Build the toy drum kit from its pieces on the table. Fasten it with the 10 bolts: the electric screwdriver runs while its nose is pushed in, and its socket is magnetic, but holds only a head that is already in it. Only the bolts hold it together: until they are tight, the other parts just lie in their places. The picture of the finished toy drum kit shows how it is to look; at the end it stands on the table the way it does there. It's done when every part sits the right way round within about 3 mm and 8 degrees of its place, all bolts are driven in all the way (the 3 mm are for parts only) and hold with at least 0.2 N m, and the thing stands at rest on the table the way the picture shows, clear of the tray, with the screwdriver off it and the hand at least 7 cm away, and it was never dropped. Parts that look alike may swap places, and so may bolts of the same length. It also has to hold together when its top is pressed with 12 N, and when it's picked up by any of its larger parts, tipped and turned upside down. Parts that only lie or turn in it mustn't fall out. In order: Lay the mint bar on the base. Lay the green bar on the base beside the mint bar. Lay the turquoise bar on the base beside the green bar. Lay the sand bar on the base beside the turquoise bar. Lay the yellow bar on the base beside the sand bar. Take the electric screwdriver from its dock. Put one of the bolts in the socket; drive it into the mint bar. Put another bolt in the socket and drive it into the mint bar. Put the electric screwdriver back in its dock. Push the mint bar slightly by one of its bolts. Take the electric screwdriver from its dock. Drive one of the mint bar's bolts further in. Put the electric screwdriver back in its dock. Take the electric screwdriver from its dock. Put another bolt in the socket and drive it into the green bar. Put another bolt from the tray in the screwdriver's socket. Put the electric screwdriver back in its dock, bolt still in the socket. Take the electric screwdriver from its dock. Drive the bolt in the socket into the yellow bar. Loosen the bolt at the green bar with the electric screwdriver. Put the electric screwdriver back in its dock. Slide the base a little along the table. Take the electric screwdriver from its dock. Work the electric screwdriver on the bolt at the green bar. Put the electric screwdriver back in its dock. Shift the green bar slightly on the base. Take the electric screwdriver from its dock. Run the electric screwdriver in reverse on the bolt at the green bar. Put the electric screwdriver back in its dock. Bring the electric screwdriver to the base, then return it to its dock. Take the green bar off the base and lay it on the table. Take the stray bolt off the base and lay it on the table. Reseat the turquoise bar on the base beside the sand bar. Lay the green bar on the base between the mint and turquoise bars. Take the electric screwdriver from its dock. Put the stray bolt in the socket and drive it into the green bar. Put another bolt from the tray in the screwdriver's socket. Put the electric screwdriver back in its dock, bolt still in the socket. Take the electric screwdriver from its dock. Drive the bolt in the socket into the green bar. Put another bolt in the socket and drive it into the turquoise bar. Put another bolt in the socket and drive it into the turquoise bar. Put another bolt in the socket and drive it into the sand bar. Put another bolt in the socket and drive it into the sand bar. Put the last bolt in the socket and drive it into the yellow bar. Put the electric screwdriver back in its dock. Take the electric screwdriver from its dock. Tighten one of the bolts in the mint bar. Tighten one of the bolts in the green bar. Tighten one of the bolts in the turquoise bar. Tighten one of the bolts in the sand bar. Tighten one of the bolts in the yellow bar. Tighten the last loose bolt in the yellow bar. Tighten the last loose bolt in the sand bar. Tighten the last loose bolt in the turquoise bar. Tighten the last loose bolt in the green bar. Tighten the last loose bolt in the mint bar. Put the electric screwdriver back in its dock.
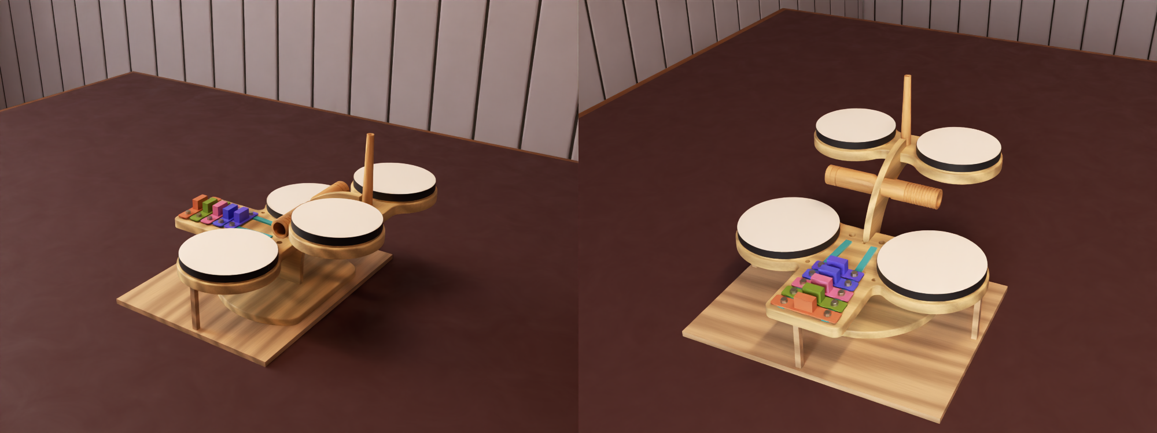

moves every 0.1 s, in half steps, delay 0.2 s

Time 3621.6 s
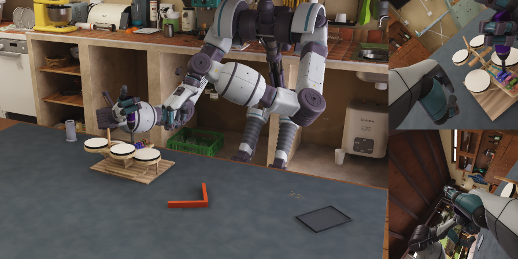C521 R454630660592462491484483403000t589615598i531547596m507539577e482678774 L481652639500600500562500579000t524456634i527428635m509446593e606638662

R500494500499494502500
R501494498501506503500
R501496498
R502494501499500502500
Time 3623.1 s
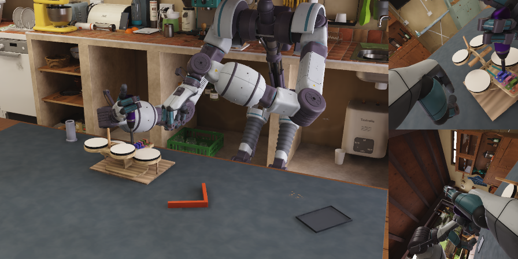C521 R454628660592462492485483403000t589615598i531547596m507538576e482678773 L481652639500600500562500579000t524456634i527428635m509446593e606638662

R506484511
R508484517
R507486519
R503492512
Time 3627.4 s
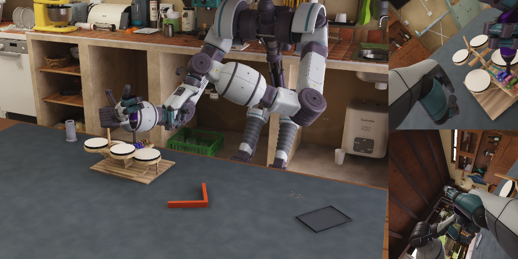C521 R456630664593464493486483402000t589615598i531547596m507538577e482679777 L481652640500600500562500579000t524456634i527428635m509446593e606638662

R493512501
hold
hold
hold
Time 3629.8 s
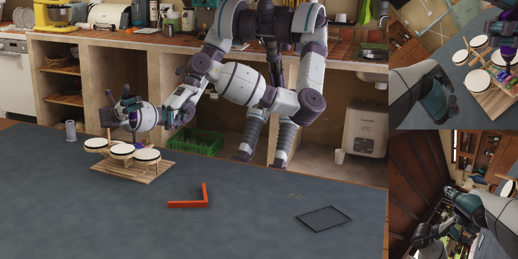C521 R455629664592461493486484402000t589615598i531547596m507538576e483680777 L481652639500600500562500579000t524456634i527428635m509446593e606638662

R501492503498500504500
hold
R500500500
hold
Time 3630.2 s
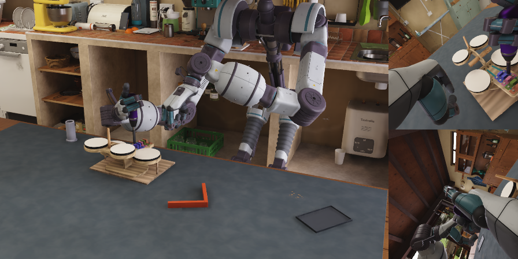C521 R456628664592462491484483403000t589615598i531547596m507538576e483680777 L481652640500600500562500579000t524456634i527428635m509446593e606638662

hold
hold
hold
hold
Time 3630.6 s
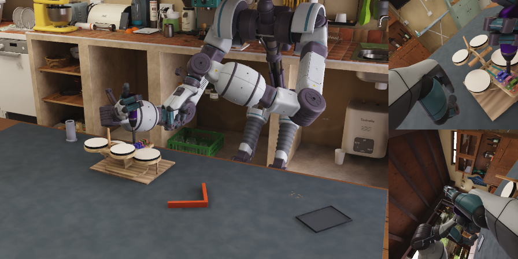C521 R456628664592462492484483403000t589615598i531547596m507538576e483680777 L481652639500600500562500579000t524456634i527428635m509446593e606638662

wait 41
R502496501
R501492503
R503488508
R505484513
R508484517
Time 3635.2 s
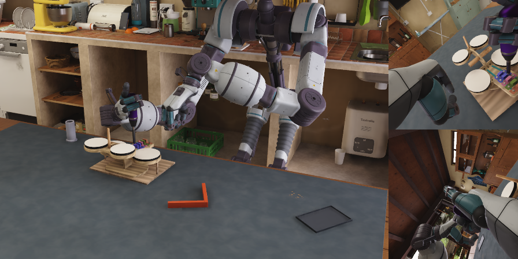C521 R456627664592462492484483403000t589615598i531547596m507538576e483680778 L481652639500600500562500579000t524456634i527428635m509446593e606638662

R508488515
R507494510
hold
R500498500500498500500
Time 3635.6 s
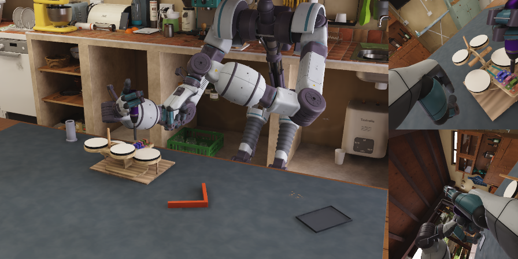C521 R457625667592462491484483403000t589615598i531547596m507538576e483681780 L481652639500600500562500579000t524456634i527428635m509446593e606638662

hold
hold
hold
hold
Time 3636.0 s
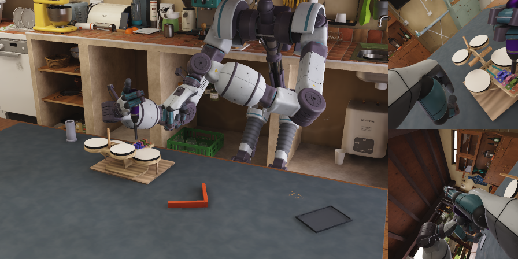C521 R457625667592461492485484403000t589615598i531547596m507538576e483681780 L481652639500600500562500579000t524456634i527428635m509446593e606638662

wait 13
R502500501
R502504501
R502510501
R499514502
R499514502
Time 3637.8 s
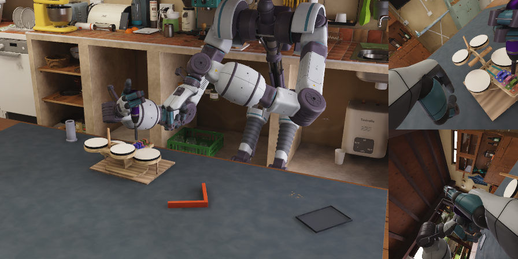C521 R457626667592461492485484403000t589615598i531547596m507538576e484681780 L481652639500600500562500579000t524456634i527428635m509446593e606638662

R502510501
R502506501
R500508500
R500512500
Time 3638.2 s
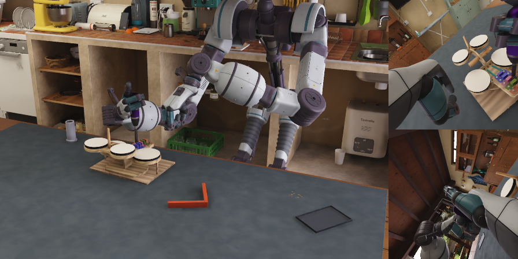C521 R457628667592461492485483403000t589615598i531547596m507538576e484682780 L481652639500600500562500579000t524456634i527428635m509446593e606638662

R498516499
R498518499
hold
R496512498
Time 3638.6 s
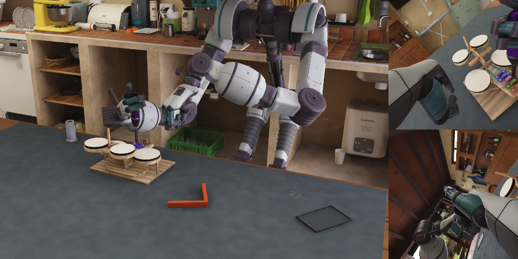C521 R458630668592463492485483403000t589615598i531547596m507538577e484682780 L481652640500600500562500579000t524456634i527428635m509446593e606638662

hold
R496508498
hold
hold
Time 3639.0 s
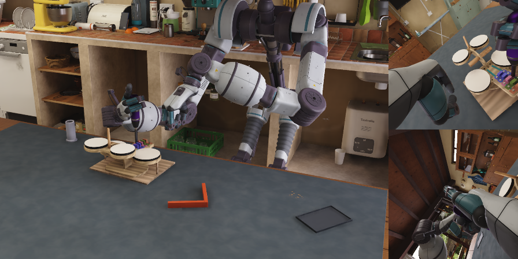C521 R457630667593463493485483403000t589615598i531547596m507538577e484682780 L481652640500600500562500579000t524456634i527428635m509446593e606638662

R496510498
hold
hold
hold
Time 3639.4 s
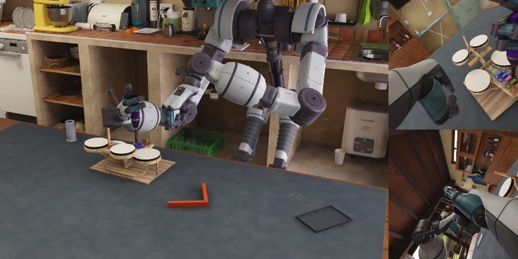C521 R457631667592463492485483403000t589615598i531547596m507538577e484682780 L481652640500600500562500579000t524456634i527428635m509446593e606638662

hold
hold
R498510499
hold
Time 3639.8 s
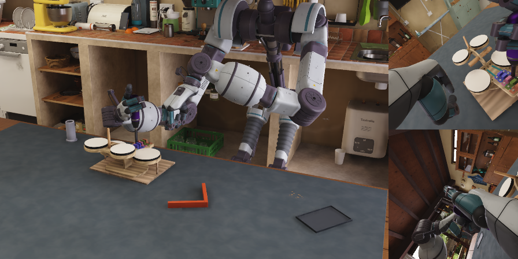C521 R457631667593463493486483403000t589615598i531547596m507538577e484681780 L481652640500600500562500579000t524456634i527428635m509446593e606638662

hold
R496510498
hold
hold
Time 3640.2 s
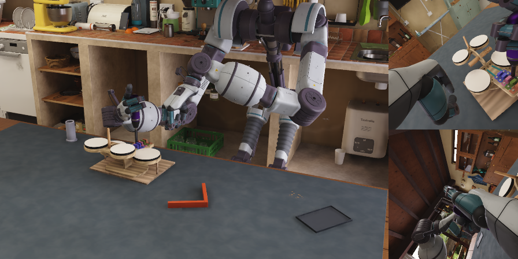C521 R458631667593463493485483403000t589615598i531547596m507538577e484682780 L481652640500600500562500579000t524456634i527428635m509446593e606638662

hold
R496508498
R496502498
R496498498501502498500
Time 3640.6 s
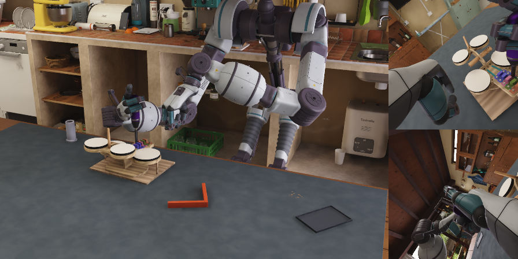C521 R458631667593463492485483403000t589615598i531547596m507538577e484682780 L481652640500600500562500579000t524456634i527428635m509446593e606638662

R497498496501506498500
R497498496501506498500
R497500501501496498500
R496500503500490500500
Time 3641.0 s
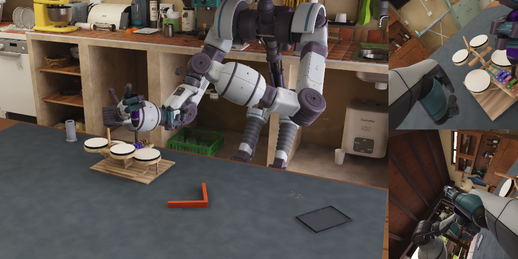C521 R457630667592462490483483403000t589615598i531547596m507538577e485682781 L481652639500600500562500579000t524456634i527428635m509446593e606638662

R498500499500500500500
R500498496500508500500
R502498501501500503500
R500498504499492502500
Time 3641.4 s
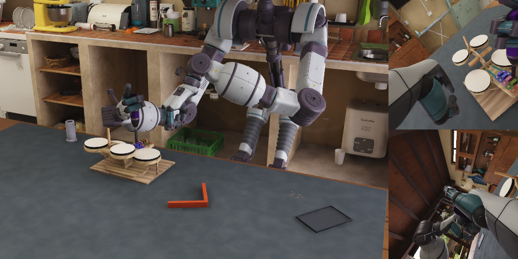C521 R457629667592462491483484403000t589615598i531547596m507538577e485682781 L481652639500600500562500579000t524456634i527428635m509446593e606638662

R499496502499498502500
R499494497501506503500
hold
R499492502499500502500
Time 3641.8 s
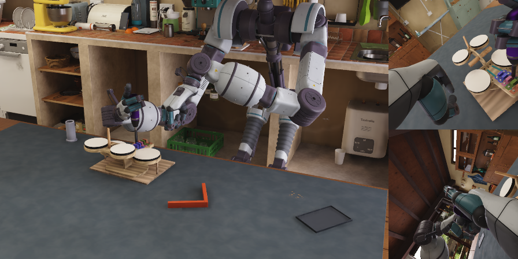C521 R457629667592461491484484403000t589615598i531547595m507538576e484682780 L481652639500600500562500579000t524456634i527428635m509446593e606638662

R501494503
hold
hold
hold
